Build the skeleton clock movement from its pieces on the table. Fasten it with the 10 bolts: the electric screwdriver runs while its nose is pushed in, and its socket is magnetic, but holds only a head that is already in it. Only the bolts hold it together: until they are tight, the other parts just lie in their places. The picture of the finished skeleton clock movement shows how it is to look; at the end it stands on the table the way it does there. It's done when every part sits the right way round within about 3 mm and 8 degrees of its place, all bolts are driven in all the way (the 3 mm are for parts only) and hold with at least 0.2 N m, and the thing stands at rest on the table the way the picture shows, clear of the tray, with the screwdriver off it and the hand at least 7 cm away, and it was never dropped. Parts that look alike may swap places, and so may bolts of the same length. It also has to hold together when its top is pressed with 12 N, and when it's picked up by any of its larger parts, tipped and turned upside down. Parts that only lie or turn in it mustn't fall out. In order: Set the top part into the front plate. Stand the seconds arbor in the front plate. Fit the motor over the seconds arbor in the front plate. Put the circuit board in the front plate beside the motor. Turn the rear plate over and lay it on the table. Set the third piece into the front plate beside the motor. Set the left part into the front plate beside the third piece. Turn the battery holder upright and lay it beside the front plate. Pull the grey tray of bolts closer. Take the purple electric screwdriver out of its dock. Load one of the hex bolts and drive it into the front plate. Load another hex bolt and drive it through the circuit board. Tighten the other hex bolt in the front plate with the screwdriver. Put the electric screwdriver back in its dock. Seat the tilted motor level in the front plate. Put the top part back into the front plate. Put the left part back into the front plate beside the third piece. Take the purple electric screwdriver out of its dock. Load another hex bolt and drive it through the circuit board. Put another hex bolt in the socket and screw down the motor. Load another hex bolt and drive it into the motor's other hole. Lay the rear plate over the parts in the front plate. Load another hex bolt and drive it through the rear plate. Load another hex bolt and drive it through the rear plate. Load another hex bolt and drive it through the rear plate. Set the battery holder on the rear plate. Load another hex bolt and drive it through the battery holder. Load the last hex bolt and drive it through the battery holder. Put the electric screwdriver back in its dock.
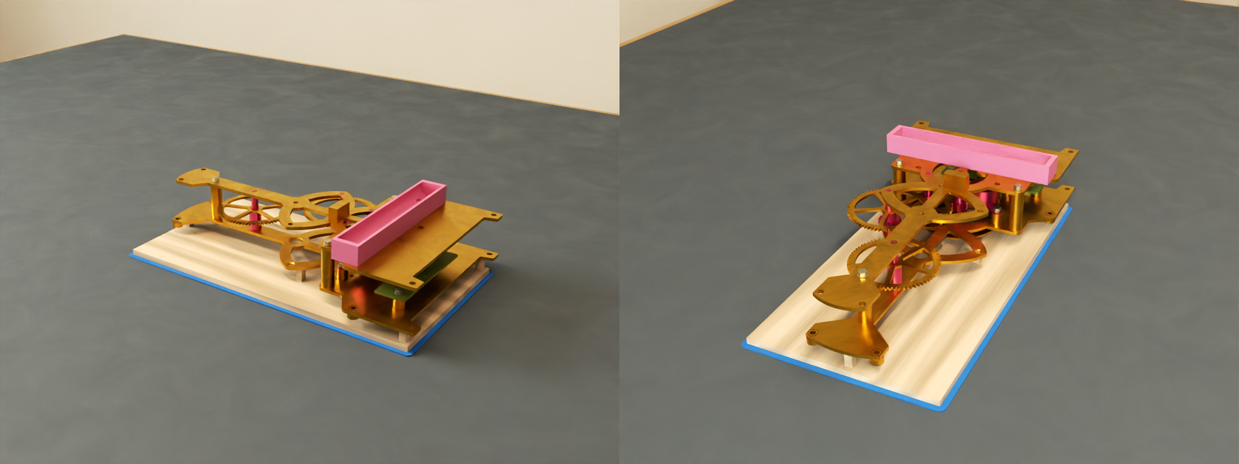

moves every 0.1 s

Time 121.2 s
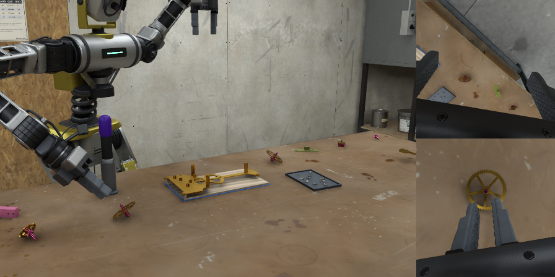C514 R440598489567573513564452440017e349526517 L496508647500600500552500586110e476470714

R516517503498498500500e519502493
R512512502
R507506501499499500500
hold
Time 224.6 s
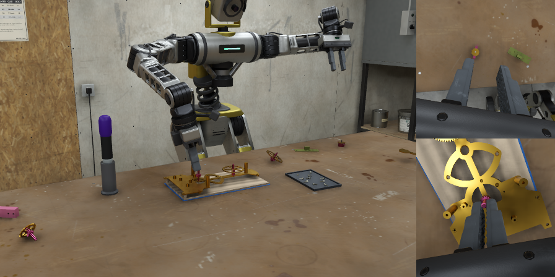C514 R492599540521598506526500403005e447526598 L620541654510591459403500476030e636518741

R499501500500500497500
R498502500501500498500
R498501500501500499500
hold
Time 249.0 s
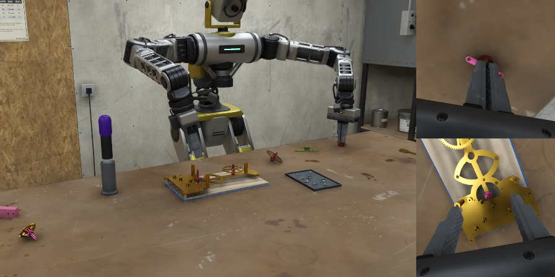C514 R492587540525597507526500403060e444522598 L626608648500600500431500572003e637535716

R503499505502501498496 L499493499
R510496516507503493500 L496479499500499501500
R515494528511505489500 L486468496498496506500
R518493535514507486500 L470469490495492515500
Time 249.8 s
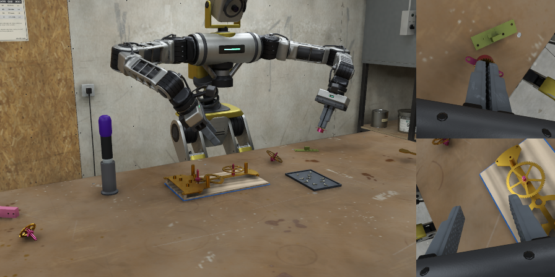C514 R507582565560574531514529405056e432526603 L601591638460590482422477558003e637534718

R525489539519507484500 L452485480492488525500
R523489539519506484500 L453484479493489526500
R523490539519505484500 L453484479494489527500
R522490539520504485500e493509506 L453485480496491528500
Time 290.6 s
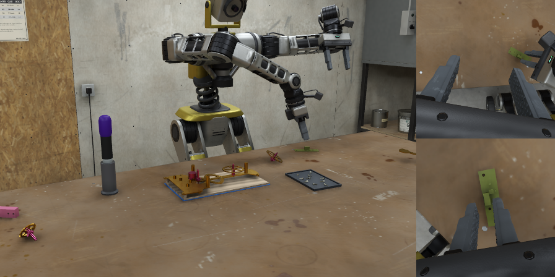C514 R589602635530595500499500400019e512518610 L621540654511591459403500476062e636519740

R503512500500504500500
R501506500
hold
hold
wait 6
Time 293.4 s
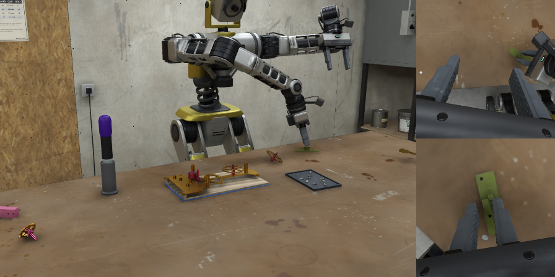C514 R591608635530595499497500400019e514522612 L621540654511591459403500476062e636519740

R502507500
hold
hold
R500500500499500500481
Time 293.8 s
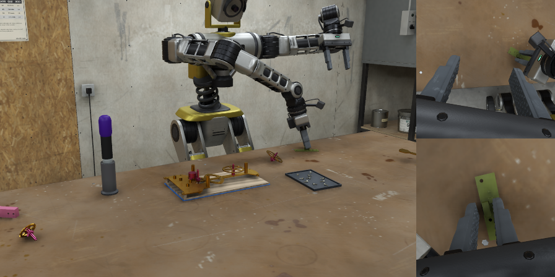C514 R591609635530595499497500400019e514523612 L621540654511591459403500476062e636519740

hold
hold
hold
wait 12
R500492499
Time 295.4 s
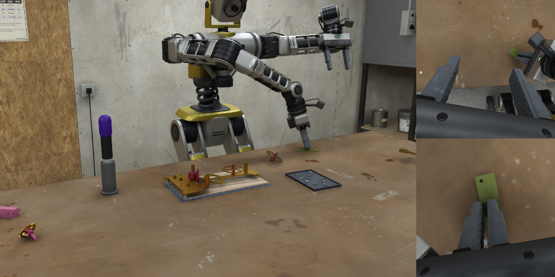C514 R591609635530595498497499400006e515523613 L621540654511591459403500476062e636519740

R498478497500501499500
R490469489501503500500
R478469479501506501500
R468475471501509501500
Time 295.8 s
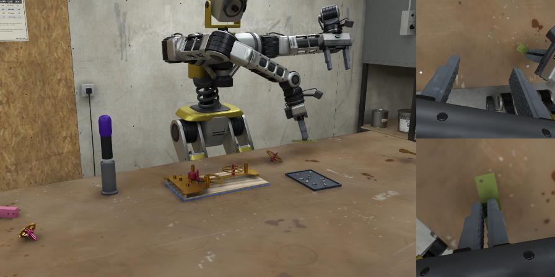C514 R586598630530595497492500400006e508515608 L621540655510591459403500476062e636519740

R463481468500511501500e464478482
R461486467500511501500
R461488467500511501500
R461489465501511502500
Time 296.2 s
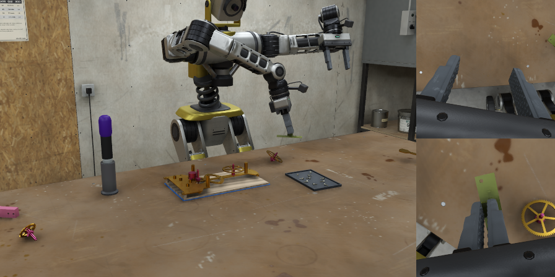C514 R570591615529595493476500403006e491507601 L621540655510591459403500476062e636518740

R462488464501511502500e460488492
R462488464500511501500
R462488464500511501500
R461489464501512501500
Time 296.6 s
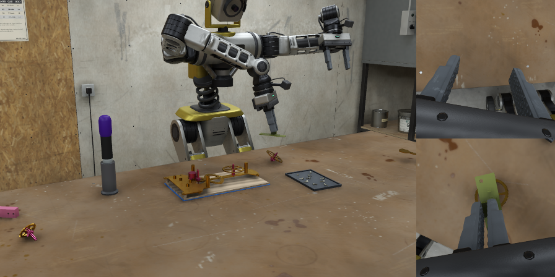C514 R553586600526596489460500408006e473503598 L621540654510591459403500476062e636519740

R461490465501512501500
R461492465500511501500e464495503
R462494465500511501500
R461497464500511501500
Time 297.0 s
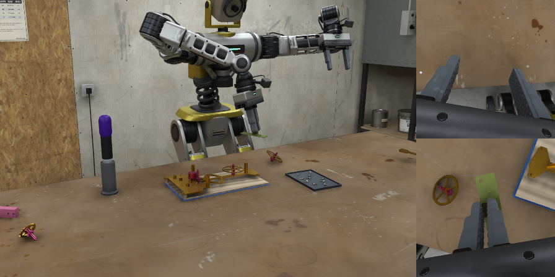C514 R536582584523596486445501417006e457502598 L621540655510591459403500476062e636519740

R460500464499511501500
R460502464499511500500e466514505
R460503464499512499500
R460505464499512500500
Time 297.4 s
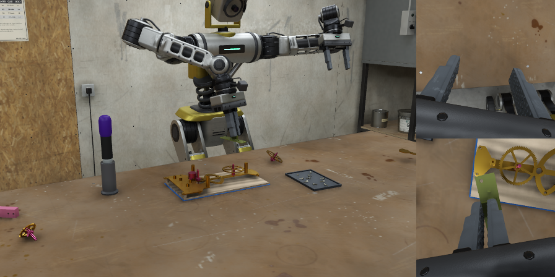C514 R519583569520596481431501428006e442507601 L621540654510591459403500476062e636519740

R461505464499511500500
R461504464499511500500
R461504464499511500500
R461504465499511500500
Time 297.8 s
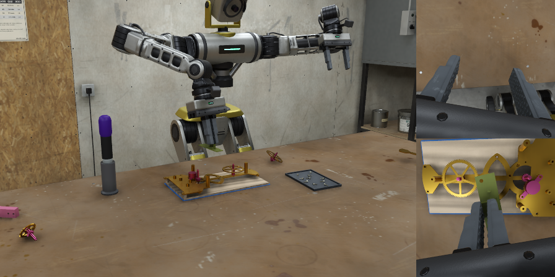C514 R501585553517596477420500440006e434511603 L621540654510591459403500476062e636519740

R461505467499511500500
R464505470499510499500
R469505473500509499500
R477507480500507500500
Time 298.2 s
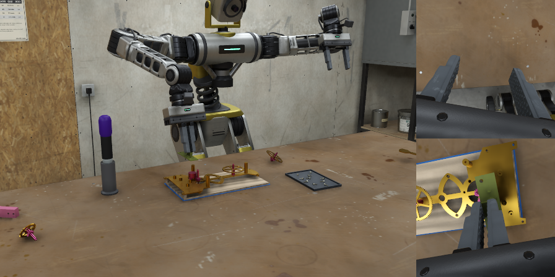C514 R487587541515596474413501451006e431514605 L621540654510591459403500476062e636519740

R487512489
R495512495
hold
hold
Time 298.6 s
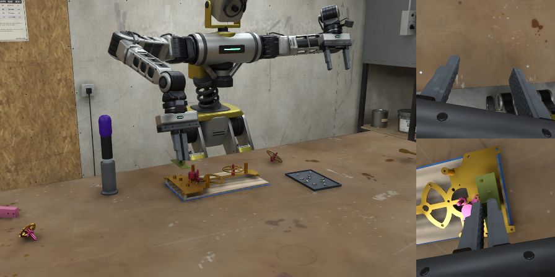C514 R482591536513596474411500455006e431516604 L621540654511591459403500476062e636519740

hold
hold
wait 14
R500503500
R501511500
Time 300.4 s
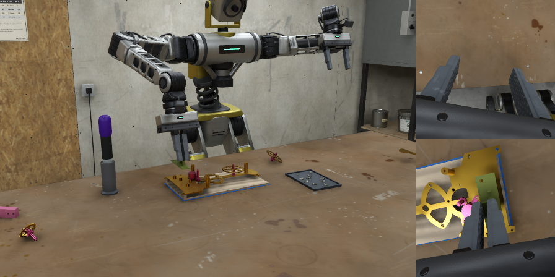C514 R482592536514596474411500455006e431516604 L621540655511591459403500476062e636519740

R501517500499501499500
R500518500
R500514500
R501510500
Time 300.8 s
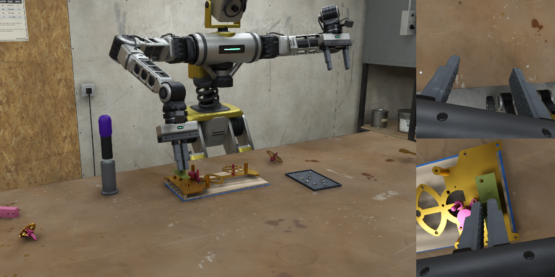C514 R483599536514595473410501456006e432519603 L621540654511591459403500476062e636519740

R501507500
hold
hold
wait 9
R500501500
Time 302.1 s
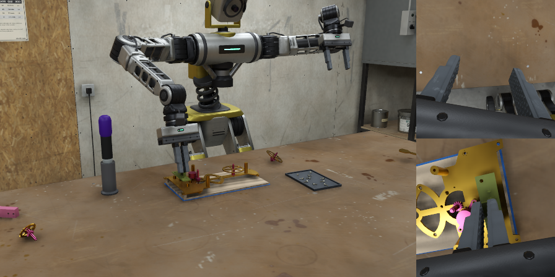C514 R483600536514595473410501456006e433520603 L621540654511591459403500476062e636519740

R499504500501500500500
R499506500
R500505500
R500504501
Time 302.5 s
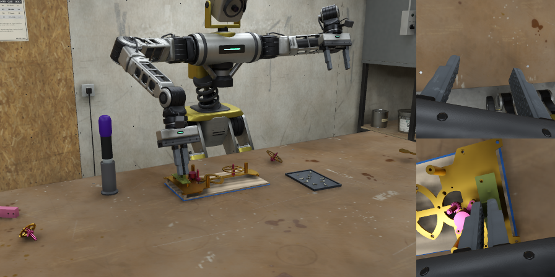C514 R483602536514595474410501456006e434520603 L621540654511591459403500476062e636519740

R500503500
R499503500
hold
hold
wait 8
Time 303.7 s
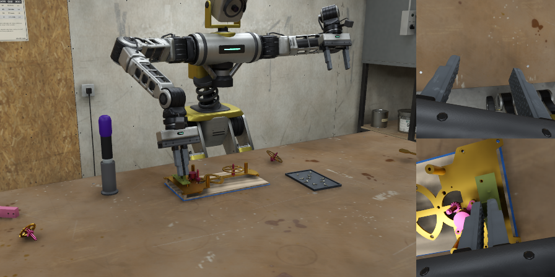C514 R483602536514595474410501456006e434521603 L621540655510591459403500476062e636519740

R499502500500500500514
R499502500500500500506
hold
hold
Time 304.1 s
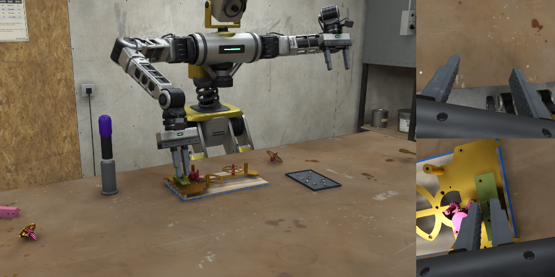C514 R482603536514595474410501456012e434521603 L621540654511591459403500476062e636519740

R501499500
R501497500
R500495500
R500492500
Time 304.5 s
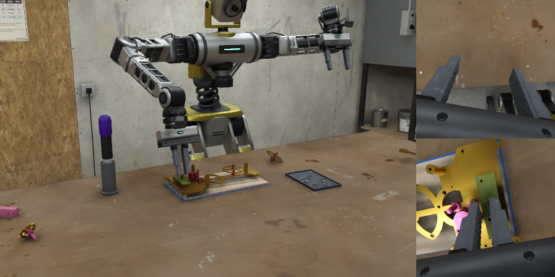C514 R482601537514595474410501456012e433520603 L621540654511591459403500476062e636519740

R500488500
R500482500
R499479500
R500480500
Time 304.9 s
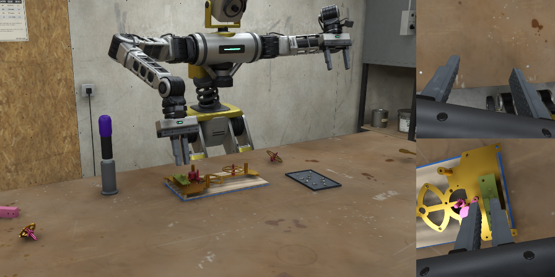C514 R482595537514595474410501456012e431518604 L621540654510591459403500476062e636519740

R500483500
R500487500
R500491500500500500540
R500496501500500500540
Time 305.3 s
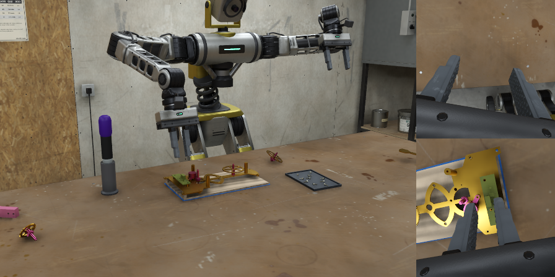C514 R482588537514595474410501456037e430516605 L621540654510591459403500476062e636519740

R500499500500500500539
hold
hold
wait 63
R499500500 L500500499e500497502 B500500496
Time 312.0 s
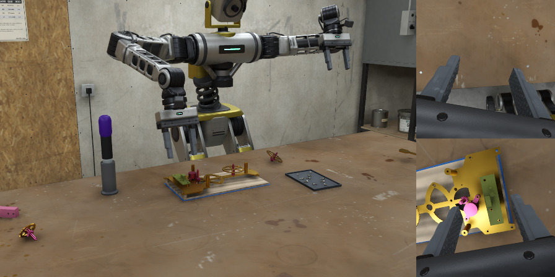C514 R482588537514595474410501456060e430516605 L621540654511591459403500476062e636519740

R492500502500501500500 L498500494500501500500 B500500483
R478500504500503500500 L493500486500504500500 B500500466
R465501507500506500500 L487500478500506500500 B500500450
R462501510500507500500 L485500476500506500500 B500500440
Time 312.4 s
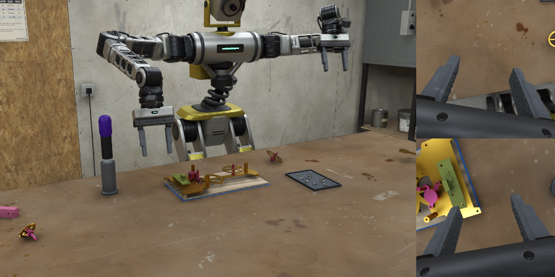C514 R459588542510595472405501469060e416516616 L612540639504591458401500490062e639518722

R468500511501505500500 L486500481500505500500 B500500435
R480500508501503500500 L490500488500504500500 B500500437
R493500503 L496500496 B500500444
R507500497500499500500 L504500504499499500500 B500500456
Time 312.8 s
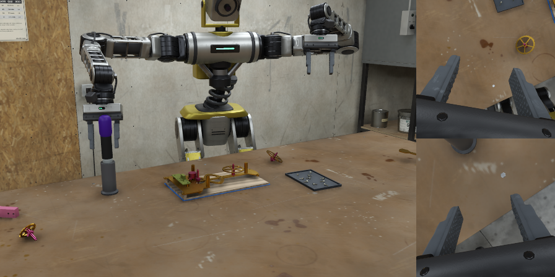C514 R420589559504596471400501493060e396518642 L592540616494591459401500514062e638517691

R519499489500497500500 L512499511499496500500 B500500471
R529499482500495501500 L519500516500494500500
R534500480500493501500 L521500518500494500500
R530500483500494500500 L518500517500495501500
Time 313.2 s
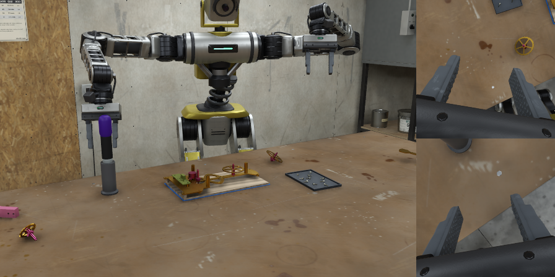C514 R423588557504596471400501490060e398517639 L595540618495591458401500512062e639518693

R518500491500497500500 L510500511500496500500
R507500496 L503500504
hold
R501500499 L501500500
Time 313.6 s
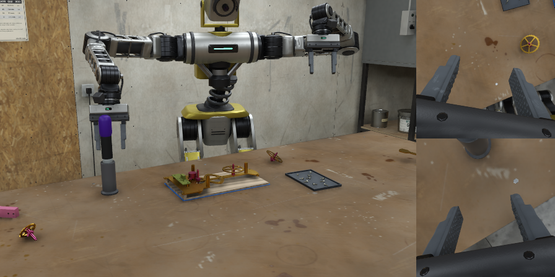C514 R428588555504596471401501488060e401516636 L597540621497591458400500508062e640518697

hold
R500500500
hold
R500500500
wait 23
L503502499500499500464
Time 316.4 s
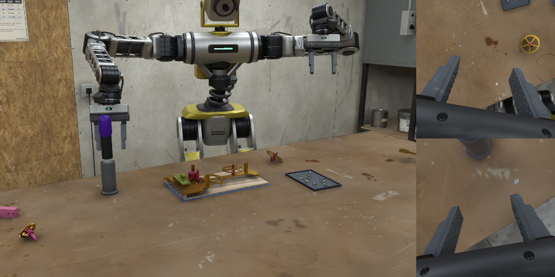C514 R428588554505596471401501488060e401517635 L597540621497591458400500508062e640518697

L513509496499495499500
L525517493499490499500
L533523491499486499500
L538527490498484498500
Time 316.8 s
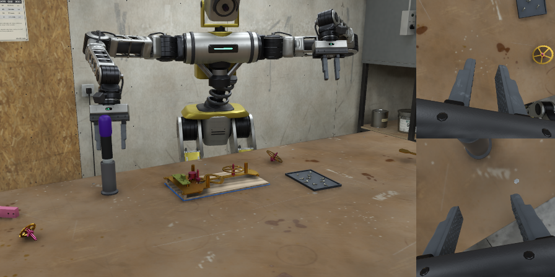C514 R428588554505596471401501488060e401517635 L607547618504590457400502495026e640520701

L539529490498484498500
L540529491498484498500
L542528490498483498500
L542527489498483498500
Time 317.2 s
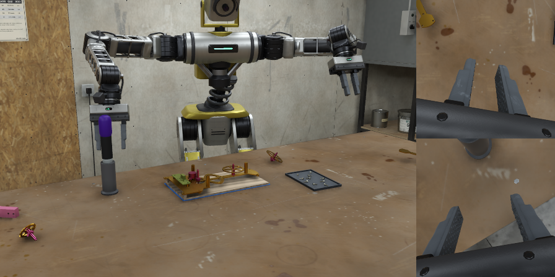C514 R428588554505596471401501488060e401517635 L625559614517589457405504470026e640522704

L542528489497484498500
L542529489496484498500
L542528490495484497500
L541527491495484497500
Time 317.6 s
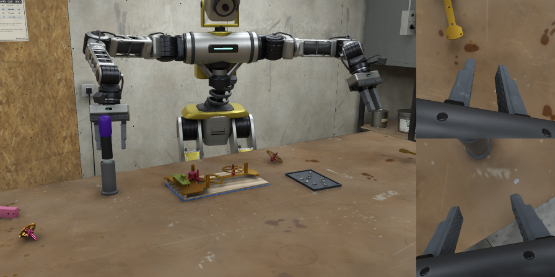C514 R428588554505596471401501488060e401517635 L641570610528586458413504451026e640525703

L541527490494484498500
L540528489494484498500
L539528490494485497500
L537526491494486497500e498506484
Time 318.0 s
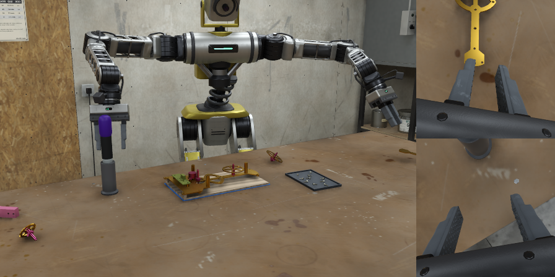C514 R428588554504596471401501488060e401516635 L661584605542581460429502429026e640528699

L532523491495488498500
L525518490496491499500
L517516492498495499500
L510511494499498499500
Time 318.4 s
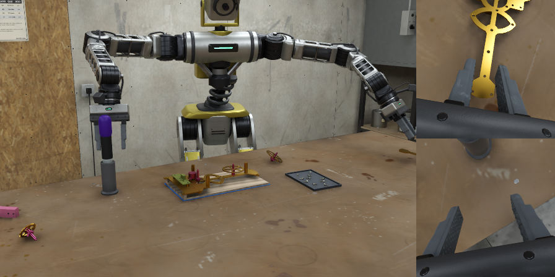C514 R428589554504596471401501488060e401516635 L672593602549578462440500420026e639531692

L504506497
hold
hold
hold
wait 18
